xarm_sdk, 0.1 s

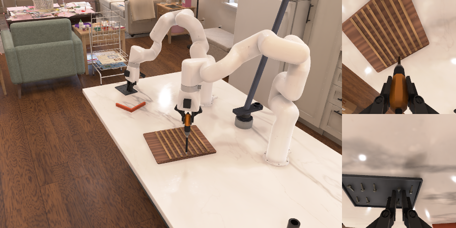R 429 -682 791, 22 3 -97, -21 98 -2, 11. L 445 115 972, 0 1 -100, -78 63 1, 27. Camera 1141 1253 1740, -41 -77 -49, -89 46 2
right.set_servo_cartesian([428.7, -682.2, 790.9, -178.9, 13.0, -167.4])
right.set_gripper_position(105)
left.set_servo_cartesian([445.5, 115.4, 972.1, 179.6, 0.1, -129.0])
left.set_gripper_position(254)

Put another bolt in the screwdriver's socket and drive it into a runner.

right.set_servo_cartesian([428.7, -682.2, 790.0, -178.8, 13.0, -167.4])
right.set_gripper_position(0)
left.set_servo_cartesian([445.7, 115.4, 973.1, 179.8, 0.2, -128.9])
left.set_gripper_position(11)
